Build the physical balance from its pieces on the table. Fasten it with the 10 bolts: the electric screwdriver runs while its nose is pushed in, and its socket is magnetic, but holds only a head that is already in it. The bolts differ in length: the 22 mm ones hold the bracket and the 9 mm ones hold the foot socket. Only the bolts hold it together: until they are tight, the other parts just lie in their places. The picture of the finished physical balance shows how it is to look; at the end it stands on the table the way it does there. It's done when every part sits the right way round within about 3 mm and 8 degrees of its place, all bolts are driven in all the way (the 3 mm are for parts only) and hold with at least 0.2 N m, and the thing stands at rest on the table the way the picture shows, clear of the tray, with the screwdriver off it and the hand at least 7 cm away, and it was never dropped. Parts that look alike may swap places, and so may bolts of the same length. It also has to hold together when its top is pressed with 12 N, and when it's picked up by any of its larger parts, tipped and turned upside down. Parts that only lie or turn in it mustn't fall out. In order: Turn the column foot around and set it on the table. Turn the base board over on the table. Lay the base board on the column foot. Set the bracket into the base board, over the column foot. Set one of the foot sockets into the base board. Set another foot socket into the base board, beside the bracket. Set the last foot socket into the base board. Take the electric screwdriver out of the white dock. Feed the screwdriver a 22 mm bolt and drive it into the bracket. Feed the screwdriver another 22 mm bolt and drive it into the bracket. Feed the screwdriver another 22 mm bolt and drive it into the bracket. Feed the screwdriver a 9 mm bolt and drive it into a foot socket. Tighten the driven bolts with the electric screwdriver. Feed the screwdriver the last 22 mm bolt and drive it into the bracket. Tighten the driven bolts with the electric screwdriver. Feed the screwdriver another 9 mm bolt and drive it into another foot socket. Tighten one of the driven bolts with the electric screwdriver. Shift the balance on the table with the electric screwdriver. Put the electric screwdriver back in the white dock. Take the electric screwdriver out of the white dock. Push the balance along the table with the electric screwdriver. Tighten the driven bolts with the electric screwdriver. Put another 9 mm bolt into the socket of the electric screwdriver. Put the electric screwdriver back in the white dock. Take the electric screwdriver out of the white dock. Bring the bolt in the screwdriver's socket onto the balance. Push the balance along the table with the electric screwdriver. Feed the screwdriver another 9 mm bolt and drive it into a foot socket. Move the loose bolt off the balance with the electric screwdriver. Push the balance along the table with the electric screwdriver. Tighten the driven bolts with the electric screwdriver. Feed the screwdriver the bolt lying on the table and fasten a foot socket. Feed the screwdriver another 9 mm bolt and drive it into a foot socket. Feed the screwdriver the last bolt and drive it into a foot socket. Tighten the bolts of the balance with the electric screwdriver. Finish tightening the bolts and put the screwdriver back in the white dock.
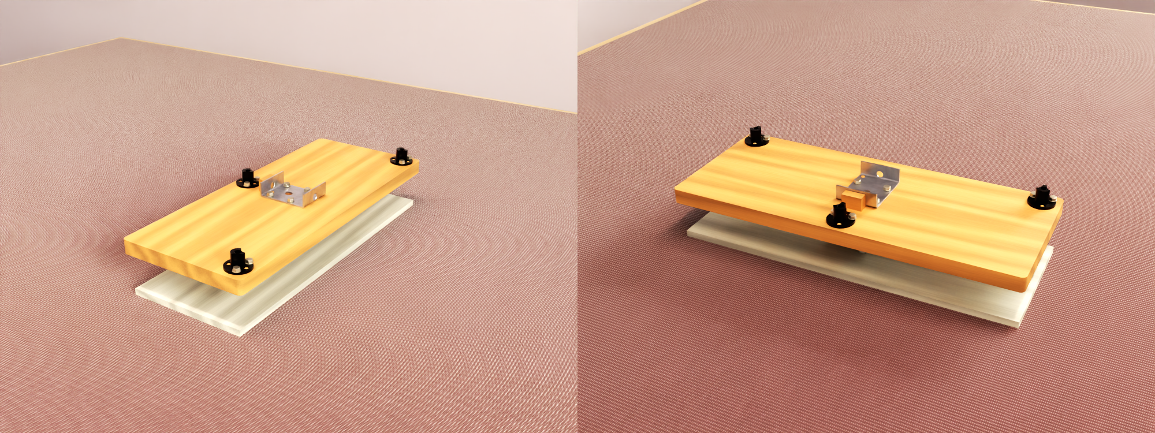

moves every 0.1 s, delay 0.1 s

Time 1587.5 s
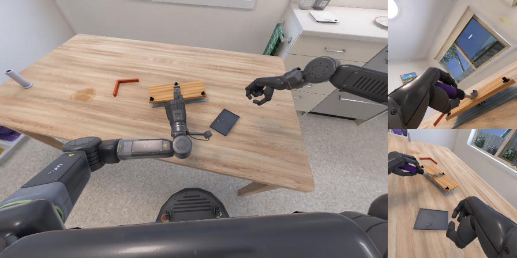C557 R558596347472595485447498585002t517535606i518559607m506543574r490540566l478539560e626537270 L481602353482550585508586450022t515474624i524437625m507436625r490457556l478458551e412593288 E497553

L497499506
L497500507
L498500507
L498500506
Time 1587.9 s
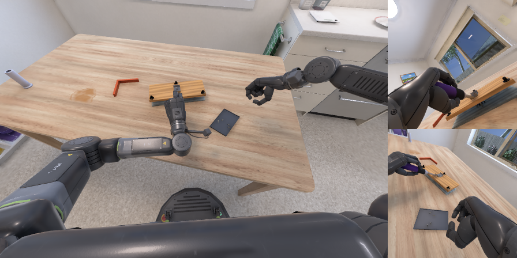C557 R558595347472595485447498585002t517535606i518559607m506543574r490540566l478539560e626537270 L480602355482550585508587451022t515474624i524437625m507436625r490457556l478458551e412593289 E497553

L498499506
L498499506
L498499506
L498499506
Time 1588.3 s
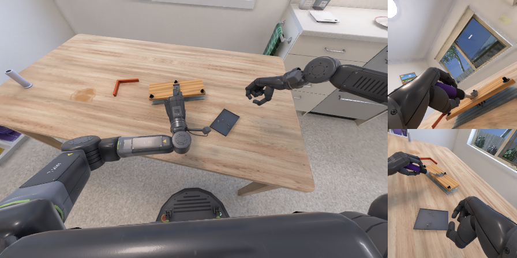C557 R558596347472595485447498585002t517535606i518559607m506543574r490540566l478539560e626537270 L480602357482550585508587451022t515474624i524437625m507436625r490457556l478458551e412593289 E497553

L498499506
L498499507
L498499507
L498499507
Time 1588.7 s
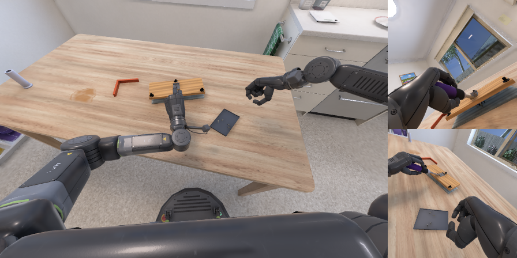C557 R558595347472595485447498585002t517535606i518559607m506543574r490540566l478539560e626537270 L479602359482550585508587451022t515474624i524437625m507436625r490457556l478458551e412592289 E497553

L498499506
L498499506
L498499506
L498499507
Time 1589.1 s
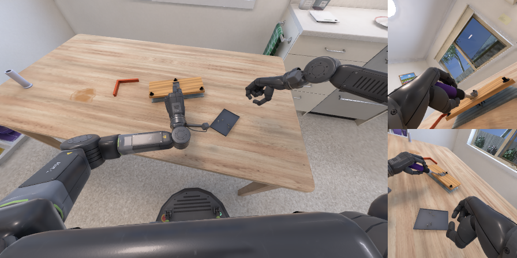C557 R558596347472595485447498585002t517535606i518559607m506543574r490540566l478539560e626537270 L479602361482550585508587451022t515474624i524437625m507436625r490457556l478458551e412592290 E497553

L498500507t503474492
L498500506
L498499506i498510497
L498499506
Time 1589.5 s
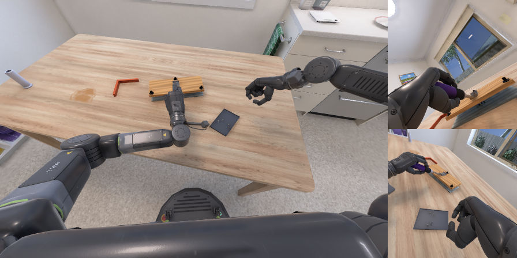C557 R558596347472595485447498585002t517535606i518559607m506543574r490540566l478539560e626537270 L479602364482550585508587451022t515474624i524437625m507436625r490457556l478458551e413592290 E497553

L498499506
L498499506m499509496
L498499506
L497499506
